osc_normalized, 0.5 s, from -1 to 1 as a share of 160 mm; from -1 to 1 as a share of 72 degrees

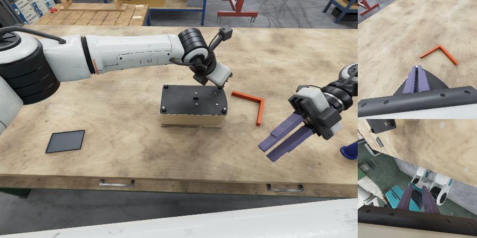R 292 -252 891, -41 76 -50, -45 -65 -62, 30. L 569 -192 876, 39 -50 -78, -79 -62 0, 6. Base. Head -5 55. Camera 142 -7 1275, 58 -5 -82, -9 -100 0

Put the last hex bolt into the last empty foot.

[0.000, 0.000, 0.000, 0.000, 0.000, 0.000, 0.52, 0.001, 0.006, -0.021, 0.000, 0.000, 0.000, 1.00, 0.000, 0.000, 0.000, 0.000, 0.000]
